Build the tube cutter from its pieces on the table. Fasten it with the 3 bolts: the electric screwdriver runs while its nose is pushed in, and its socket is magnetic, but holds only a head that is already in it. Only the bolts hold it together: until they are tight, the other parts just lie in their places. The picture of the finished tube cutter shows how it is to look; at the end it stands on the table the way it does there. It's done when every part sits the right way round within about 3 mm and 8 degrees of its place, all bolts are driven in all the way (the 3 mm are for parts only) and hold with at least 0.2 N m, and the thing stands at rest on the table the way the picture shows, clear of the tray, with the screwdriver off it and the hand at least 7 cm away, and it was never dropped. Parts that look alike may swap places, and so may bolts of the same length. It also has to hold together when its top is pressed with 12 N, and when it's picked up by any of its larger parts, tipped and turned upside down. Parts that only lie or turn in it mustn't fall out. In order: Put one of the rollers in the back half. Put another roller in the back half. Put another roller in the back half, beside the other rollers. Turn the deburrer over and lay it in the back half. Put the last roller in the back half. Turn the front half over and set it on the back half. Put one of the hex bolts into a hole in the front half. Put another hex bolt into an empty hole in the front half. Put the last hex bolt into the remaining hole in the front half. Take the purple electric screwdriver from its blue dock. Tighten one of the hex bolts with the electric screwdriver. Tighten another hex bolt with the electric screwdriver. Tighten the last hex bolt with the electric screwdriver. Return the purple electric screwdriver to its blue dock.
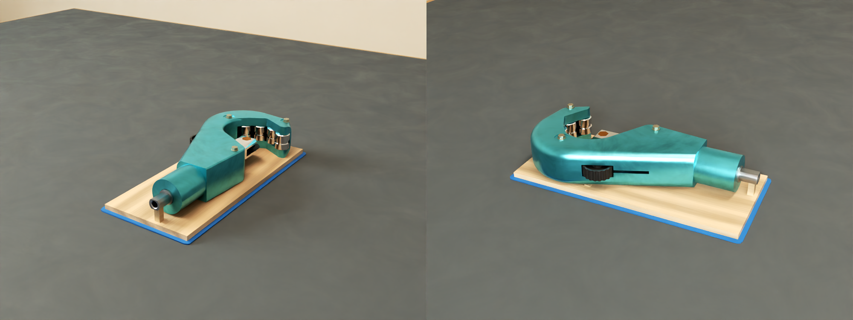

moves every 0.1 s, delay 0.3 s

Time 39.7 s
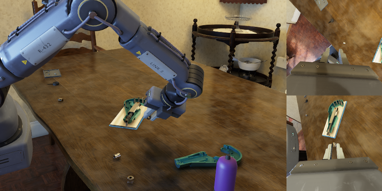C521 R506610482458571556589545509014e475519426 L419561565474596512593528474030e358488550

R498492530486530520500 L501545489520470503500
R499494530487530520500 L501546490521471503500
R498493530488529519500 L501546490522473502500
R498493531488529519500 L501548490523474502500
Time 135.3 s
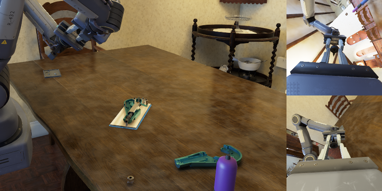C521 R450553521450535579573566517038e442493419 L451552522550465421573566517026e371515586

hold
hold
R500499499
R500499499500500500463
hold
hold
R499499499
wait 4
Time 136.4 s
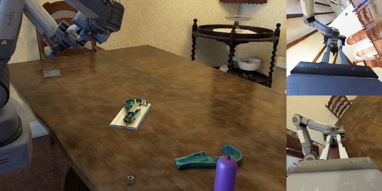C521 R450553521450535579573566517027e442493419 L451552522550465421573566517026e371515586

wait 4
L499499500500500500514
L499499500500500500510
hold
hold
hold
L499500499
hold
hold
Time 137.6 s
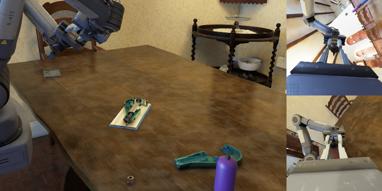C521 R450553521450535579573566517027e442493419 L451552522550465421573567517036e371515586

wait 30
R502498496 L496501504
R505496491499501500500 L493504509
R510494484495503503500 L488510518506499500500
R514495480490505508500 L485516524514498500500
R518501483483509513500 L485523526524498501500
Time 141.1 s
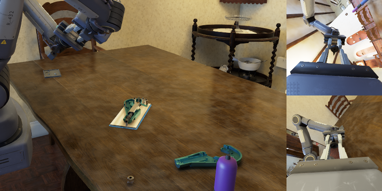C521 R452553519450536579573566516027e441492418 L450553524551465421573567517036e370516586

R520509490477513517500 L488529524533498501500
R519516497475517519500 L491532523538499501500
R517520502475518519500 L493532521539501501500
R516522505476520519500 L494532520538504502500
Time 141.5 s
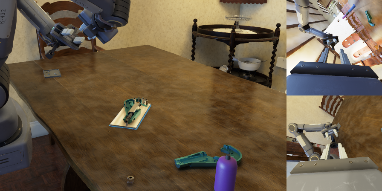C521 R457552513453543577564577497027e438491417 L445561533553485416572561534036e364511584

R516522507476521518500 L494532519538506503500
R515523509477522517500 L494531520537508503500
R514525510477523517500 L493531521537510504500
R513526511478524516500 L493530522536512505500
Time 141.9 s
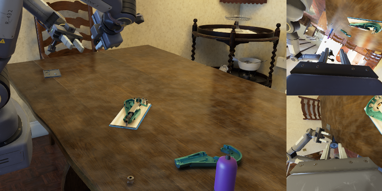C521 R466562515459558570529581450027e442493421 L442576543549538421573531560036e359500572

R514527511479526515500 L493529522536514506500
R513527511480527514500 L493527521535515508500
R513527511481528514500 L493526521533516509500
R513529511481529513500 L493523520531517510500
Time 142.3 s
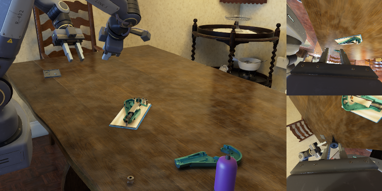C521 R473573520467571563489563423027e448494430 L440589553534576445583504556036e361496566

R513530510482530512500 L494520518528517511500
R513530510483530511500 L495514513524514511500
R513531511484531510500 L495509510519511510500
R512532512485532509500 L496504506513508507500
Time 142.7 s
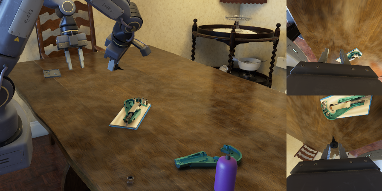C521 R478584524475580555452539422027e450495438 L438598560516595474593495538036e366495563

R510532512486533508500 L498502503508506505500
R509533511487532507500
R508532509489528505500 L499500500502501501500
R506531506491523503500
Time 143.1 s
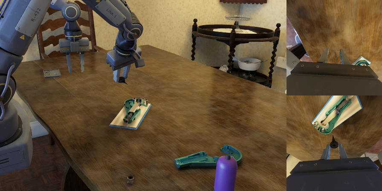C521 R484597529485588545417514446027e451498452 L436601564502600496597499522036e374495559

R504527503495517502500
R501520500498509501500
R500514498499503500500
R499507499
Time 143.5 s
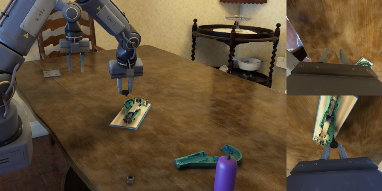C521 R487611532494593536402501479027e450503469 L436602565500600499598500521036e375494558

R499502500500500500500
hold
hold
R499499499
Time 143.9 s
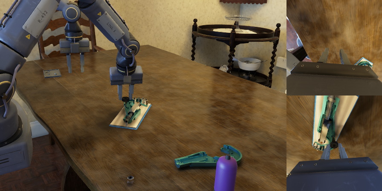C521 R487616532495594535401501484027e451506473 L436602565500600499598500521036e375494558

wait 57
R500501500
R500502500
R500504500501500501500
R500505500
R500506499500500500500
R499505499
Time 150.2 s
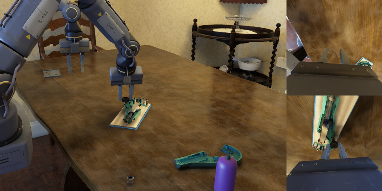C521 R487617532495594535401500484027e452506473 L436602565500600499598500521036e375494558

R499506499
R499505499
R500505498
R500504498
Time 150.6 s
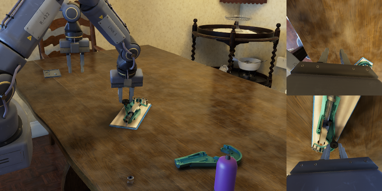C521 R487619532494593535401500484027e453508474 L436602565500600499598500521036e375494558

hold
R500501499
hold
hold
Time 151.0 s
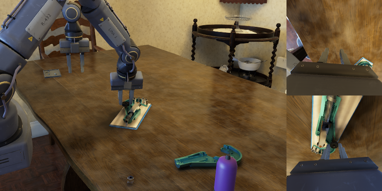C521 R487622532494593536401500484027e454509474 L436602565500600499598500521036e375494558

hold
R500499499500500500515
R500499499500500500507
hold
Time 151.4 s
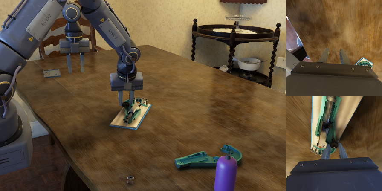C521 R487622532494593535401500484027e454509474 L436602565500600499598500521036e375494558

hold
hold
R499499499
hold
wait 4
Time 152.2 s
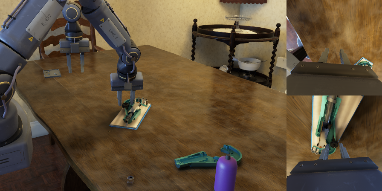C521 R487622532494593535401500484034e454509474 L436602565500600499598500521036e375494558

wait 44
L499499499
R499495499 L499494499
R499488499500500500497 L499488498
R500477495498494498507 L500479498
R500468488496487497500 L500471499
R501468474494478496500 L499464500
R502473460492470495500 L499460500
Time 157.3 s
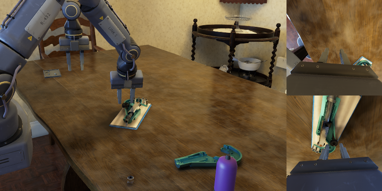C521 R487617531494594534402501481034e452506473 L436597564500600499598500521036e373493557

R503482450491467496500 L500466499
R502487447491467497500 L500474499
R503490444491466498500 L500481499
R502493444491467500500 L499487499
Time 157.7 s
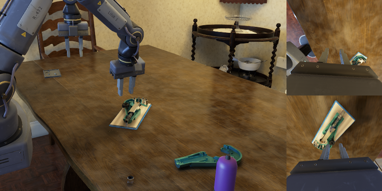C521 R488607520490597523413503451031e449501466 L436584564500600499598500520036e367491555

R503495444492467502500
R503497445493468503500 L499498500
R504498444493468504500
R503499442493468505500
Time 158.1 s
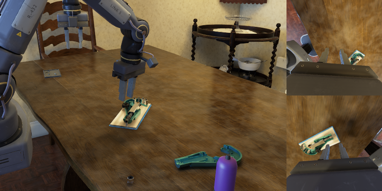C521 R489603498485599505445496416031e449497456 L436577564500600499598500520036e364490553

R503500443494469507500
R504501444494469508500
R504502444494469509500
R504503446495469510500
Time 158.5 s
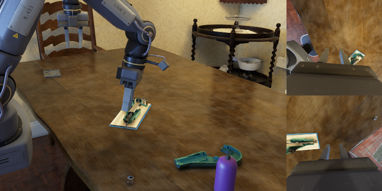C521 R490603472480597487494485401031e451496445 L436577564500600499598500520036e364490553

R504505446495469512500
R504508446495469513500
R503511447495470514500
R503513447496470516500
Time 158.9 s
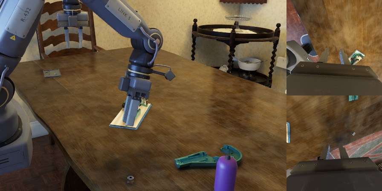C521 R491604452476593472534481408031e452497440 L436577564500600499598500520036e364490553

R502517454496472517500
R502522462497474516500
R501524477498481512500
R500523488498488508500
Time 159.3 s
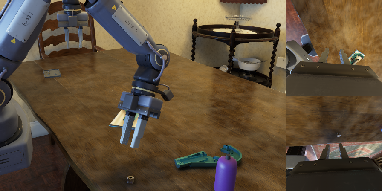C521 R493610427472584453577490436031e460502437 L436577564500600499598500520036e364490553

R500518496
R500512499500498501500
R499506500
hold
